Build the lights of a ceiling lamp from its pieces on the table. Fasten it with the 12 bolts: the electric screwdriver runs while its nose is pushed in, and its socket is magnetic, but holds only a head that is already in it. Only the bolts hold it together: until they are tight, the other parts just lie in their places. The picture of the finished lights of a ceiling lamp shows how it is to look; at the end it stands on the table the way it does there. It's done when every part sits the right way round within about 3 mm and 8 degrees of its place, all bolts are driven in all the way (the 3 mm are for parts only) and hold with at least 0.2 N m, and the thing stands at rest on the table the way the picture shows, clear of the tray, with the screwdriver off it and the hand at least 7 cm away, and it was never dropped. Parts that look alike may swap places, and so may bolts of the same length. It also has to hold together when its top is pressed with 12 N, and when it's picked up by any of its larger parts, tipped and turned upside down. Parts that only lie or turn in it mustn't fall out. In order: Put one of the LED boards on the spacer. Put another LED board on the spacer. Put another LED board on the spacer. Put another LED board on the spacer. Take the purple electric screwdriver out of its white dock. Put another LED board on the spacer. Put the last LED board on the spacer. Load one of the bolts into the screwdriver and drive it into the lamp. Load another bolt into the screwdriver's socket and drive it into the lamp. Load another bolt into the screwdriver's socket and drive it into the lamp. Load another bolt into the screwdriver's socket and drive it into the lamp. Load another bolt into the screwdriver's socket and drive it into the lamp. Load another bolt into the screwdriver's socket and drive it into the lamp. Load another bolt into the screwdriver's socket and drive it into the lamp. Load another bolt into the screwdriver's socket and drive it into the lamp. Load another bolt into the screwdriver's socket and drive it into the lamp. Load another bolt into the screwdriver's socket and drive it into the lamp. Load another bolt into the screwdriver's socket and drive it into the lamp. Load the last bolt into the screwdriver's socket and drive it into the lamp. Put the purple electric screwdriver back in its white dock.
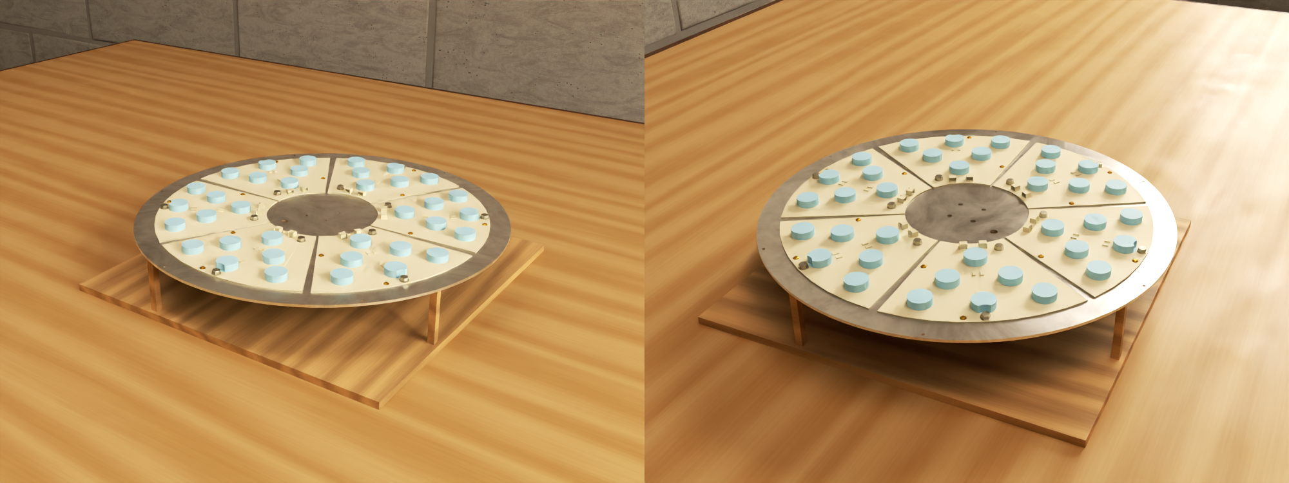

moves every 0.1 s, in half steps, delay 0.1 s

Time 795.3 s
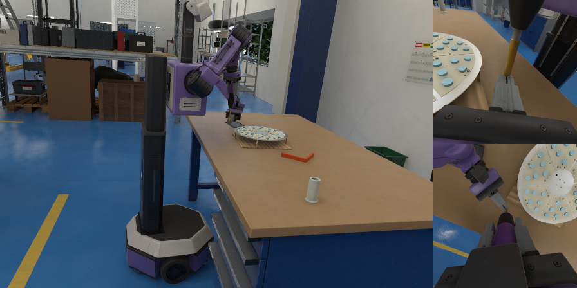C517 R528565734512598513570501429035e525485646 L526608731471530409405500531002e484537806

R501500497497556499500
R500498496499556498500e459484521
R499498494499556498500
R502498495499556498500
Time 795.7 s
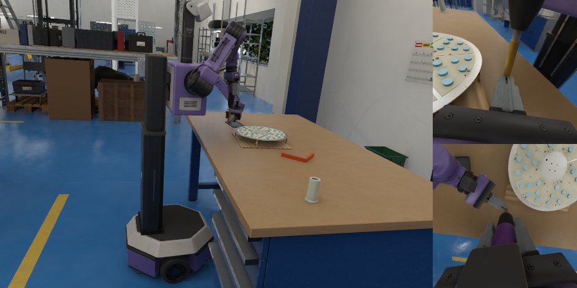C517 R528565733515599508543501410035e517482650 L526608731471530409405500531002e484537806

R502498495499554498500
hold
R499500498499514498500
R499500498497498499500
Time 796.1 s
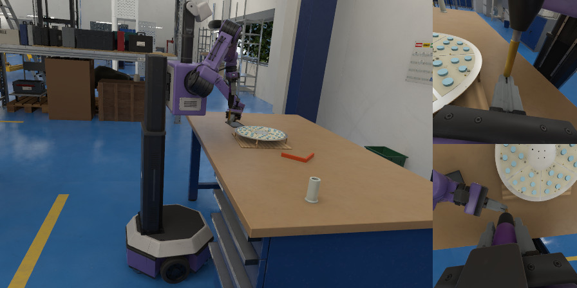C517 R529565733516599505522501403035e513481652 L526608731471530409405500531001e484537806

hold
hold
hold
hold
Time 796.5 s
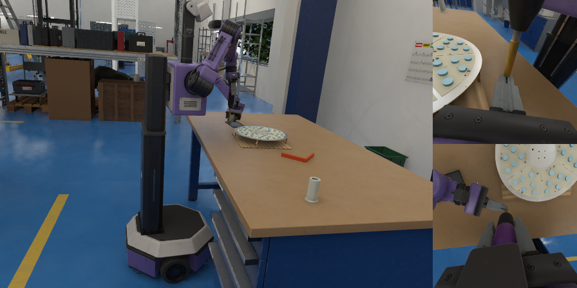C517 R529566733516599505524501403035e513481652 L526608731471530409405500531001e484537806

hold
hold
hold
hold
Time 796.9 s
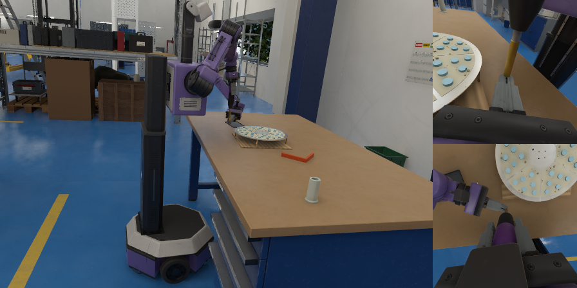C517 R529566733516599505525501403035e513481652 L526608731471530409405500531001e484537806

hold
hold
hold
hold
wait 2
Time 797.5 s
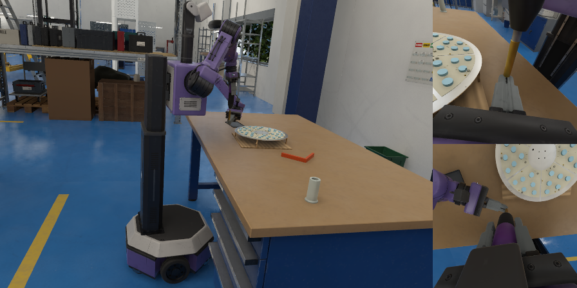C517 R529566733516599505525501403035e513481652 L526608731471530409405500531001e484537806

hold
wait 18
L500500500500500500515
L500500500500500500509
hold
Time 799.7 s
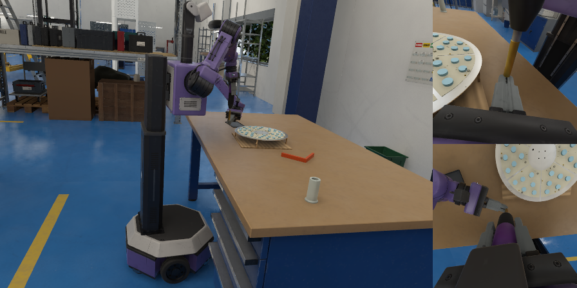C517 R529566733516599504525500403035e513481652 L526608731471530409405500531015e484537806

hold
L498498501
L501490506
R500494500 L502478517
R501486497 L503462532505502497500
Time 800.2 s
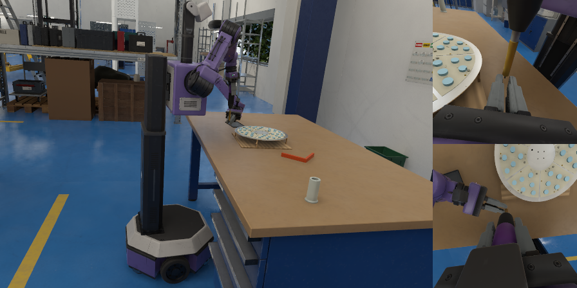C517 R529566733516599504525500403035e513481653 L526608731471530409405500531011e484537806

R504480487 L503450550511508495529
R517484458e512488458 L498444572526516489500e465446511
R530490427502500499500 L491448589543526483500
R545502393 L487458598556534474500
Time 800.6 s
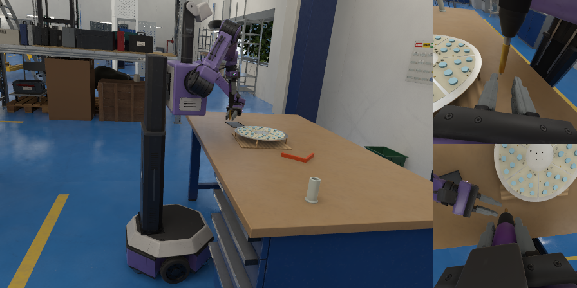C517 R530564730517599504525500403035e514480648 L526601739468537413406501534040e479530808

R553508368e524484383 L484468602565540469500
R555510356 L482474603567542464500
R555510351 L483474605567542460500e445436498
R556510353e519508363 L482472607566544453500
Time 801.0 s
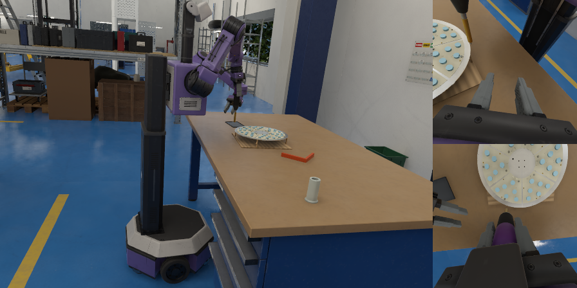C517 R538565712517598505525501403035e517477630 L524597754462567436415501552040e472518808

R554510359e530526360 L485470608564544450500
R549520379 L487468607561544447500
R539532404 L490466606557544444500e395502519
R528534439500500500500 L493468602551542445500
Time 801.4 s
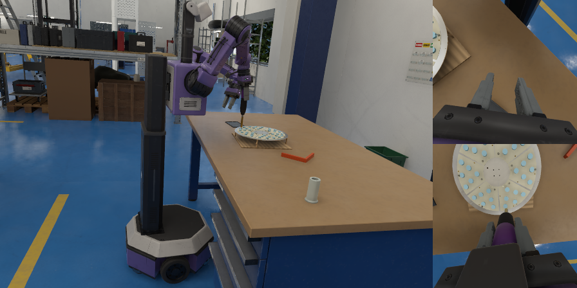C517 R545566693517598505525501403035e520480614 L521593768470589465426502568040e463514809

R513528469 L496472594546538448500
R504518489 L497478575535530458500e411566522
R501512497 L500482554526522467500
R500506500 L500488531517514480500
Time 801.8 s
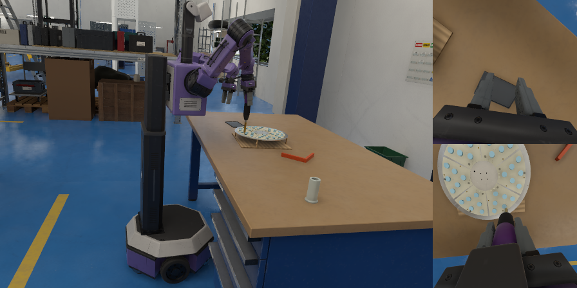C517 R549571686517598505525501403035e522483608 L520589783492599492442502581040e446519812

hold
L501498506
hold
hold
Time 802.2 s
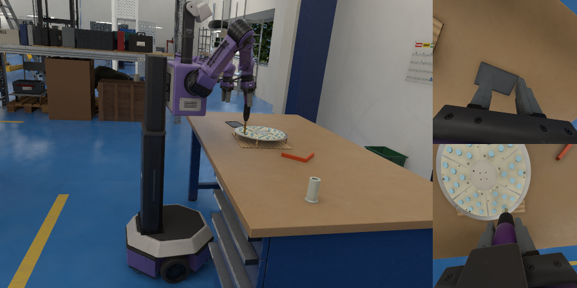C517 R549572686517598505525501403035e523483608 L521588787501600500447501585040e441525813

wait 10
R499500503
R500500504
R498502505
R500500504
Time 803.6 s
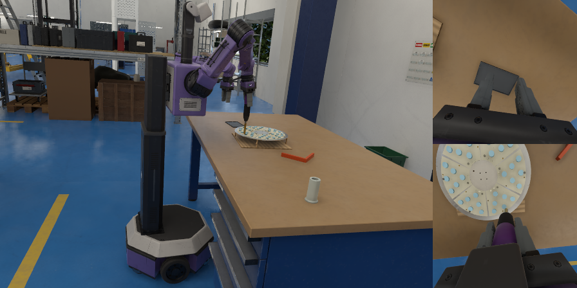C517 R549573686517598505525501403035e523483609 L521588787500600500447500585040e442525813

hold
hold
R500498500
R499500498
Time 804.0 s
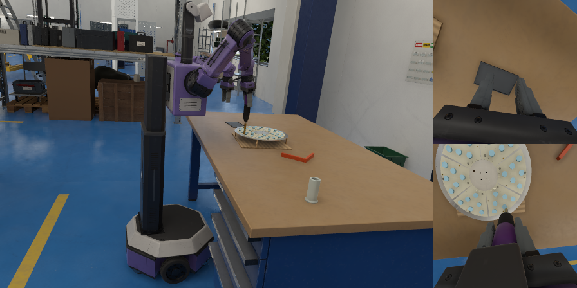C517 R549573687517598504525500403035e523483610 L521588787500600500447500585040e442525813

hold
R499500498
hold
hold
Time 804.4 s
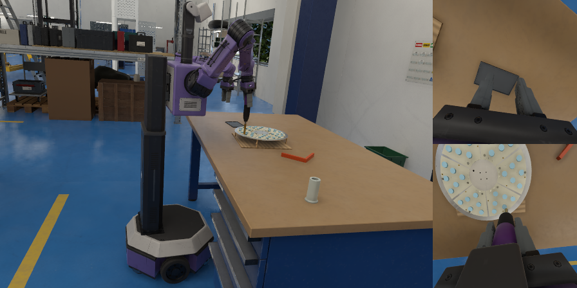C517 R549573686517598505525501403035e523483609 L521588787500600500447500585040e442525813

R500498500
hold
hold
hold
hold
R500498500
R500500500
hold
R500502500
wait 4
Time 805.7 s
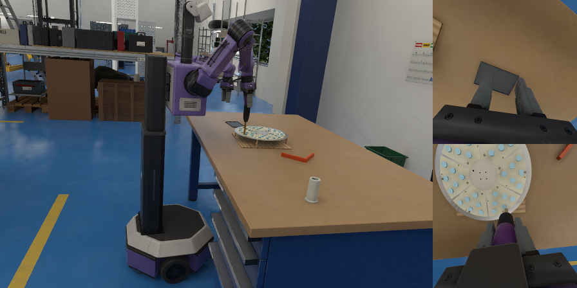C517 R549574686517598505525500403035e523483609 L521588787500600500447500585040e442525813

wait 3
R502502499
hold
hold
R500504500
R500508500
R500512500
R500514500
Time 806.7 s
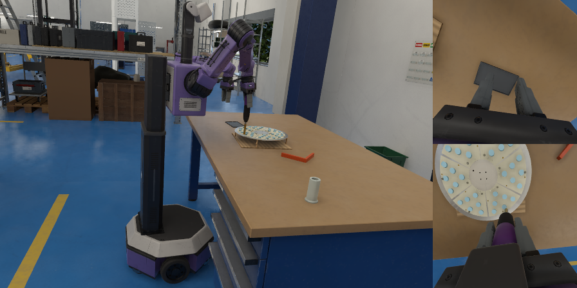C517 R549574686517598505525501403035e523483609 L521588787500600500447500585040e442525813

hold
hold
hold
hold
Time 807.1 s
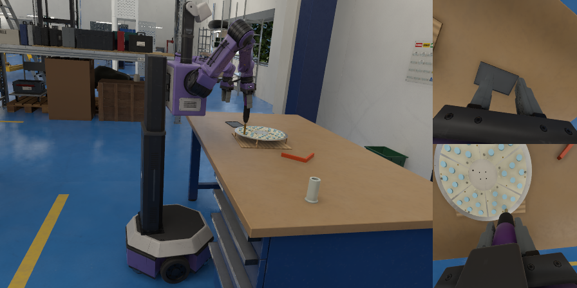C517 R549575686517598505525500403035e523483610 L520588787501600500447500585040e442525813

hold
hold
R502508499
hold
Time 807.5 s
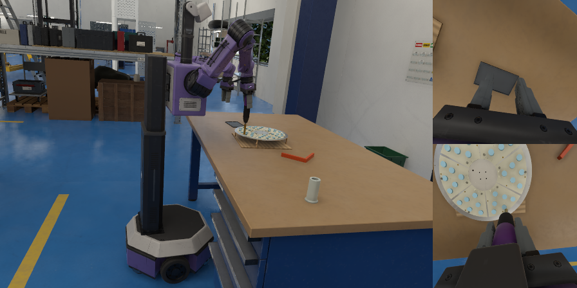C517 R549575686517598505525501403035e523483610 L520588787501600500447500585040e442525813

R502508499
hold
R502508499
hold
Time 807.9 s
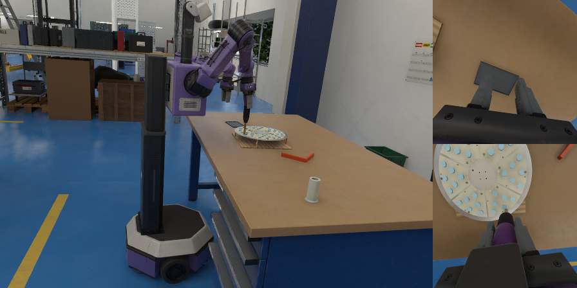C517 R549575686517598505525501403035e523483610 L520588787501600500447500585040e442525813

hold
hold
hold
hold
